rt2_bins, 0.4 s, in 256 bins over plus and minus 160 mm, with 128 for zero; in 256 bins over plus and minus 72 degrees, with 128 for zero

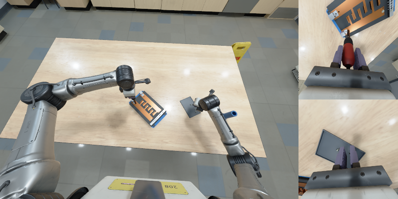R 456 -335 47, 23 -10 -97, -40 -92 0, 13. L 453 120 198, -1 1 -100, -99 -16 1, 30. Base. Camera 216 3 733, 36 2 -93, 5 -100 0

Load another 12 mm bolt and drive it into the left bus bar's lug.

0 128 128 128 128 128 128 220 128 128 118 128 128 128 255 128 128 128
